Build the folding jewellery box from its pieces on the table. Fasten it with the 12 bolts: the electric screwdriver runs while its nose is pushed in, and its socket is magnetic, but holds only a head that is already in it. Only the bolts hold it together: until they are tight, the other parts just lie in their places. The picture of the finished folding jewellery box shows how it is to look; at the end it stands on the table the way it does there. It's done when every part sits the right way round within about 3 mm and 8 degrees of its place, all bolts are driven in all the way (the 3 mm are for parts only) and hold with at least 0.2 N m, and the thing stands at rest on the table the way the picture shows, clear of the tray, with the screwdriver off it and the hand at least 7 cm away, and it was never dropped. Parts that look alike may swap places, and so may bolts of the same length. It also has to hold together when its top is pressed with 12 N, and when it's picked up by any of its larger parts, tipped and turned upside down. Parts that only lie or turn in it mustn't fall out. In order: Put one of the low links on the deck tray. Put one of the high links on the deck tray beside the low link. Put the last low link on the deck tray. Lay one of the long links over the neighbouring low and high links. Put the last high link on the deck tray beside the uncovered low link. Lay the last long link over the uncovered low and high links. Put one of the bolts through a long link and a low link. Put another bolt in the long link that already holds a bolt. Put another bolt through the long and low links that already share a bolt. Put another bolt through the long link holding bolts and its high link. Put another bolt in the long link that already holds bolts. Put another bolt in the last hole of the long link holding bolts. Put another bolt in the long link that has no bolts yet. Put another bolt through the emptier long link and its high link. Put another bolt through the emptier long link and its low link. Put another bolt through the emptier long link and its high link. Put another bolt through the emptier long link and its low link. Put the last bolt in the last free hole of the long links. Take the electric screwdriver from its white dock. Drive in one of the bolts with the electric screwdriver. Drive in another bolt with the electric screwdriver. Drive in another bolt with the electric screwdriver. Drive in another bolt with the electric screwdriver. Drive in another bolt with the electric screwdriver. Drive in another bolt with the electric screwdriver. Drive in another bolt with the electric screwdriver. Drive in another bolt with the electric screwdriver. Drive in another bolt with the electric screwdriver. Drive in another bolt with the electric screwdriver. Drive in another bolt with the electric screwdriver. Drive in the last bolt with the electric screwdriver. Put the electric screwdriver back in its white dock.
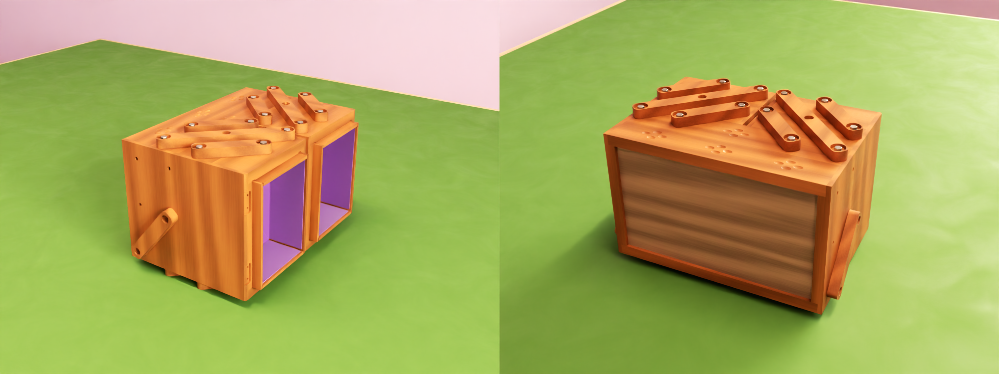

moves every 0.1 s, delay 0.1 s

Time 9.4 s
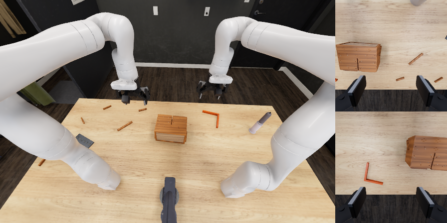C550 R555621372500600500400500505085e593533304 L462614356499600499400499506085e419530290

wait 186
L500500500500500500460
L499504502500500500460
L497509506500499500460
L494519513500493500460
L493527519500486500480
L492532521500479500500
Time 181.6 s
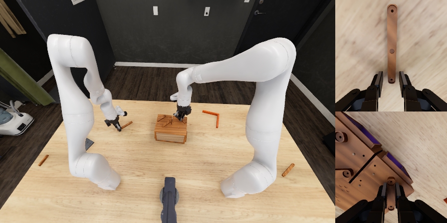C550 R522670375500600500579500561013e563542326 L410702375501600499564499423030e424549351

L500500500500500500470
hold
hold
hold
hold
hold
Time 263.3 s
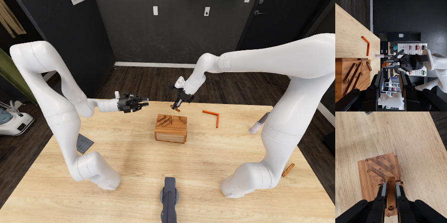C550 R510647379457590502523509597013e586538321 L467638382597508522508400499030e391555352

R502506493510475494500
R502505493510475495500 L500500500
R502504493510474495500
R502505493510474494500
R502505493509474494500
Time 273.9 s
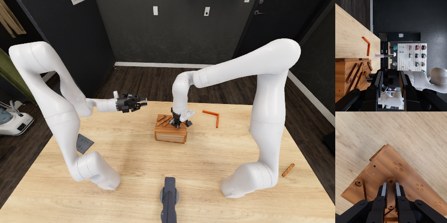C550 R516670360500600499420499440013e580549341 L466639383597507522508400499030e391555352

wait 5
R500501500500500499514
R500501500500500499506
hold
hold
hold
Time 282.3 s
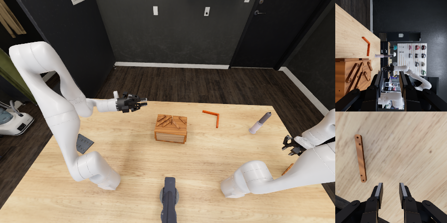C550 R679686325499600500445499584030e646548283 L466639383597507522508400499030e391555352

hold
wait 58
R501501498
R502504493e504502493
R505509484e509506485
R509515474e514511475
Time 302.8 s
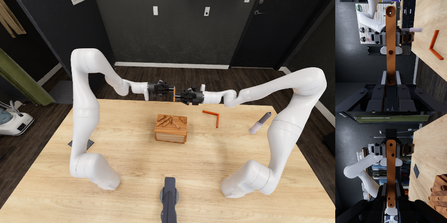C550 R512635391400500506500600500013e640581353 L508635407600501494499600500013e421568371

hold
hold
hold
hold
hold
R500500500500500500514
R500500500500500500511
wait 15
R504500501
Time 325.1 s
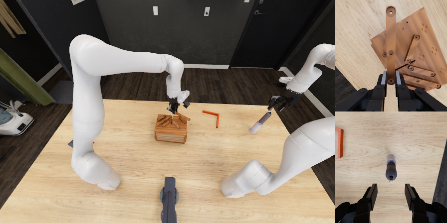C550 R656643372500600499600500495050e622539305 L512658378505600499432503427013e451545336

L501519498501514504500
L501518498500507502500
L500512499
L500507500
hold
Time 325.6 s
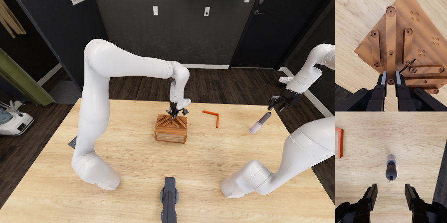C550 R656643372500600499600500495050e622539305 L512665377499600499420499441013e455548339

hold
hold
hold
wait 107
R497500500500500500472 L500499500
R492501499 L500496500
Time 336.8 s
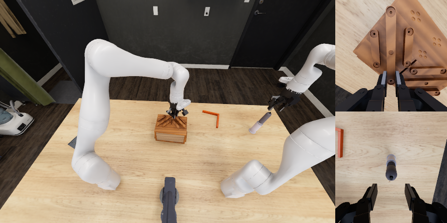C550 R656643372500600499600500495050e621539305 L512666377500600500420499440013e455548339

R482502499 L499492500
R469503498500498500500 L496487500
R457503498500496500500e482492490 L489486501
R451504498500494500500 L479487502
R449505497500493500500 L469491501
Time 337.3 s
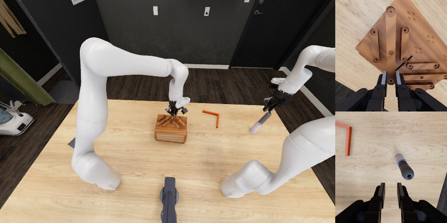C550 R641644371500600499600500498023e614536302 L509660378500600500420500440013e450545337

R448506496500492500500 L465493502
R447506496500491500500 L464495502
R445507496500491500500 L464497502
R445507496500491500500 L464497501
R446506497501491501500 L464498500
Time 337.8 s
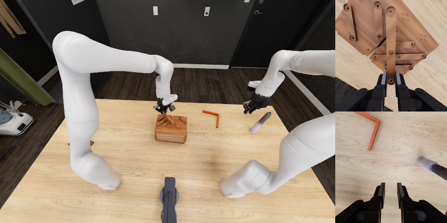C550 R613648369500600499599500514022e604533299 L490658378500600500420500440013e438539331

R449506497500491501500 L464497500
R449505496500491500500 L464496502
R448506494500491500500 L463495503
R447505495501491500500 L463496503
R447507496500491501500e497502511 L463497503
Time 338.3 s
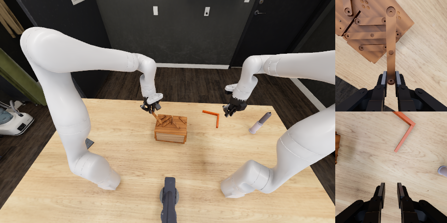C550 R585651367501600500595500530022e598532300 L471656379500600500420500440013e428536325

R448507497500491501500 L463498503
R448508496500491501500 L464499503
R448506496500491500500 L465499501
R447506495500491500500 L467497502
R447507495500491500500 L469497502
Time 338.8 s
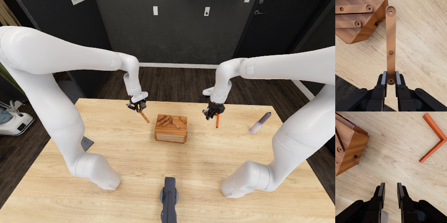C550 R557655365501600499589500545023e595534310 L452655380500600500420500440013e422534319

R446509495500491501500 L475497503
R447508495500492501500e483510529 L483498501
R448506495501493500500 L490498500
R452505495501494500500
R458504497500496500500
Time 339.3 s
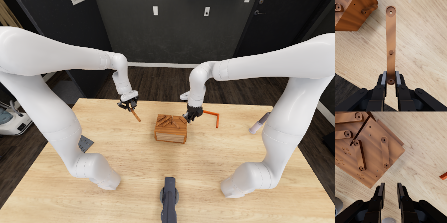C550 R529659362501600500582500558023e584539325 L442653381500600500420500440013e419533317

R468503499500498501500 L500500500
R477503499
R486502499
R493501499
R497500500
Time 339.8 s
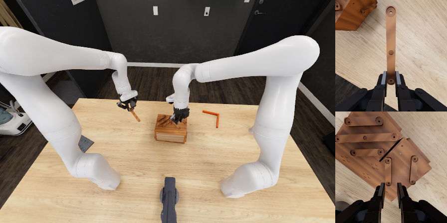C550 R516660361500600499580500560022e577542330 L442653381500600500420499440013e419533317

hold
hold
hold
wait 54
R500501500500500500503
R498504502
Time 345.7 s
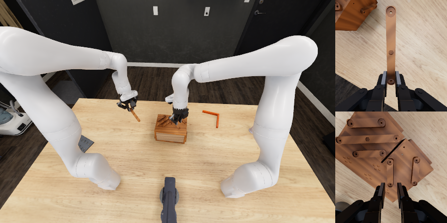C550 R516660361500600500580500560022e577542330 L442653381500600500420499440013e419533317

R497509504
R495514506500500500495
R494517506
R495516503
R498512501
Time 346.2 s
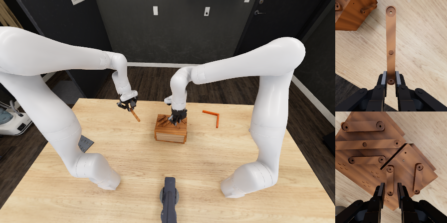C550 R514666364500600499580500560020e574545335 L442653381500600500420499440013e419533317

R500508499e499504506
R500504499
R500502500
hold
hold
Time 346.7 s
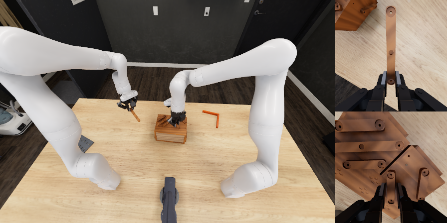C550 R513670363500600500580500560020e574546337 L442653381500600500420499440013e419533317

R500500500500500500480
hold
hold
hold
hold
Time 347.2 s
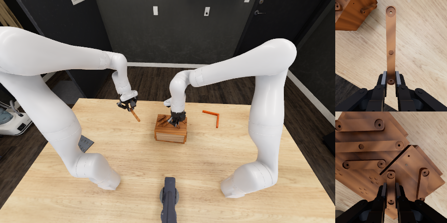C550 R513670363500600500580500560013e574546337 L442653381500600500420499440013e419533317

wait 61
R500500501
R499499502
R499499502
R500499501
hold
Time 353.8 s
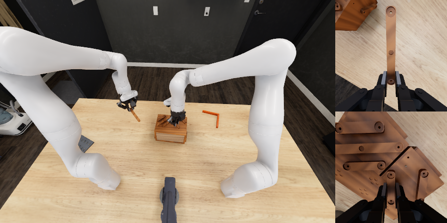C550 R513669364500600500580500560013e574546337 L442653381500600500420499440013e419533317

R501501500
R501502499
R501502500
R500502500
R500501501
hold
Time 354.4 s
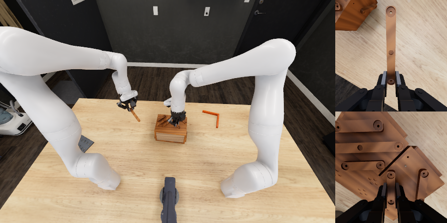C550 R513670364500600500580500560013e574547337 L442653381500600500420499440013e419533317

R500501501
hold
R500502501
hold
hold
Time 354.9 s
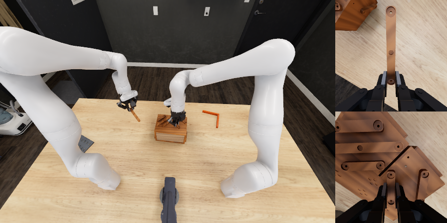C550 R513670364500600499580500560013e574547337 L442653381500600500420499440013e419533317

hold
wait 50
R500501500500500500515
R500501500500500500506
hold
hold
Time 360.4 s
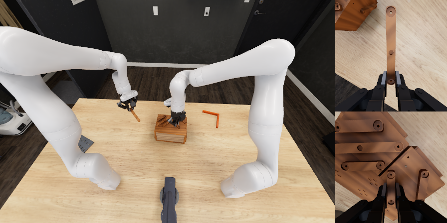C550 R513670364500600499580500560019e574547337 L442653381500600499420499440013e419533317

R500500500
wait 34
R500498500 L501500500
R500493500 L503500500
R504486501501500500531 L508501500
R515479501 L513502499e507500501
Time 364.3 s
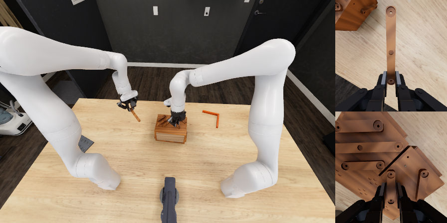C550 R513668364500600500580500560019e575545335 L443653381500600500420499440013e420533318

R529476502500502500500 L520502498
R541481502499506500500 L526502497
R550488503499509500500 L532502497
R553493503500512500500 L536504498
R553493503500514500500 L537504499
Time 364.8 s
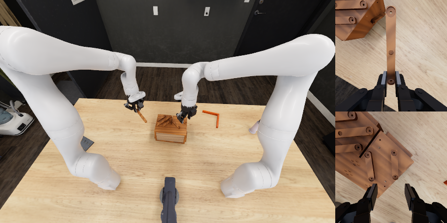C550 R533659365500600500585500552050e588538322 L456655380500600499420499440013e425534321

R553492502499515500500 L537505499
R554491503499516500500 L538503499
R554492502499516500500 L539503497
R554494501500515499500 L539503496
R553495501500515499500e510496480 L538504496
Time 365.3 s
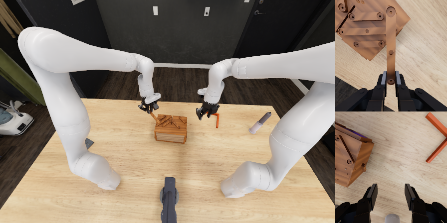C550 R561655367500600500596501526050e595533306 L476657379499600499420499440013e433537328

R554495503500516500500 L537503497
R554494504499515500500 L538503498
R554493504500515500500 L539504499
R554493505500515499500 L538504498
R554494505500516499500 L537504498
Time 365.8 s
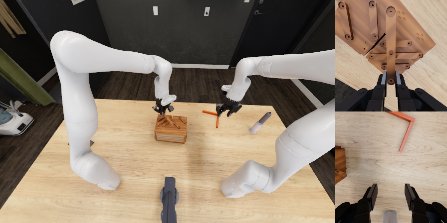C550 R590652368499600500600501498050e599532300 L496659378499600499420499440013e444542334

R553494504499516500500 L534505499
R554494503499515500500 L529507500
R554493503500515499500 L521508501
R554493502500515499500 L513510500
R554492502500515500500 L506511500
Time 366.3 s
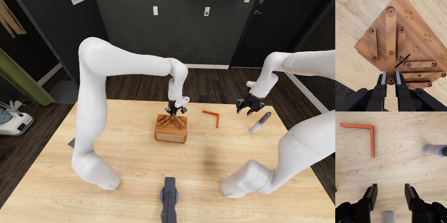C550 R618648370500600500595500470050e605533301 L511662377499600499420499440013e453547339

R554492502500515500500 L502510500
R553493504500514499500e521507508 L500507500
R549494504500512499500 L500504500
R545494503500508500500
R538493502500505500500
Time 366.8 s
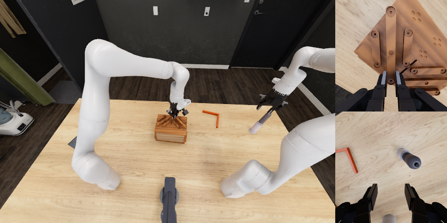C550 R646644371500600500585500448050e615537305 L512666377499600500420499440013e454548340

R527497501
R517498502
R508500501
hold
hold
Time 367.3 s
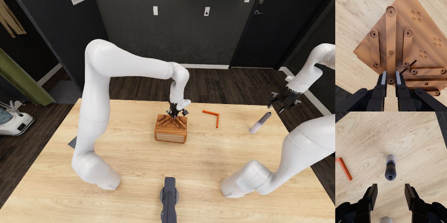C550 R657642372499600500584500445050e619539307 L512666377500600500420499440013e454548340

hold
hold
hold
R500500500
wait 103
L500502500
L500503499
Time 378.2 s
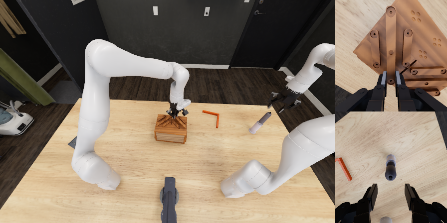C550 R657643372500600500584500446050e619539307 L512666377500600500420499440013e454548340

L500505499
L501506500
L500506500
hold
L500501500
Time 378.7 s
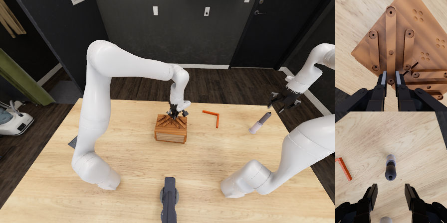C550 R657643372500600500584500446050e619539307 L512669377499600499420499440013e455549340

L500501500
hold
L499501500
L499502500
hold
L500501500
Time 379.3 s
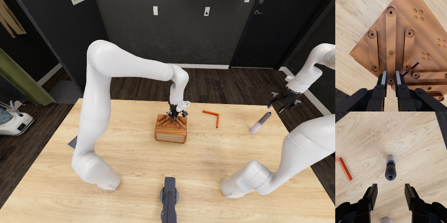C550 R657643372500600500584500446050e619539307 L512669377500600500420500440013e455549341

hold
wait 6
L500500500500500500514
L500500500500500500505
hold
hold
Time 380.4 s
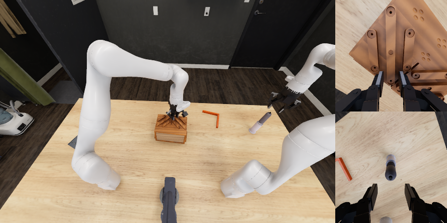C550 R657643372500600500584500446050e619539307 L512669377500600499420499440017e455549341

hold
hold
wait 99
L500496500
L500489500500500500492
L493481502
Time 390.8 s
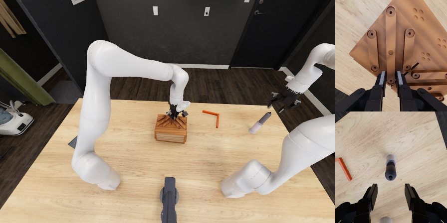C550 R657643372500600500584500446050e619539307 L512668377500600499420499440018e454548340

L480477504500499500500
L466480507500495500500e478485487
L456486509500492500500
L449493510499488500500
L446495509500484500500
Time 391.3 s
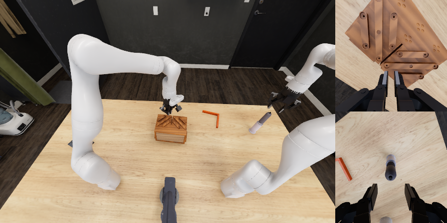C550 R657643372500600500584500446050e619539307 L496659380500600500425500434010e442541334

L446497505500481500500
L446497502500480500500
L445498499499480500500
L444499496499480500500
L445498495500479500500
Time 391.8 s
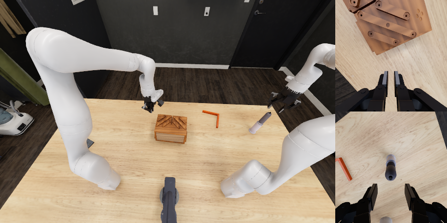C550 R656643372500600500584500446050e619539307 L468657382500600499452499412010e430536324

L447497493500480501500
L446498493500480501500
L445499493500480500500
L445500492500479500500
L447500490500479500500
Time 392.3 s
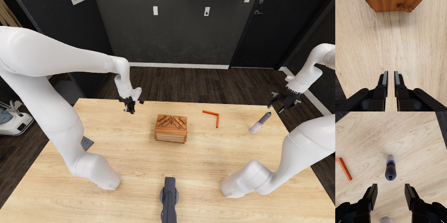C550 R657643372500600500584500446050e619539307 L439657378501600500488500401010e422532314

L449501488499480500500
L448501486500480500500
L448504485500480501500
L449506485500479501500
L450509485499479500500
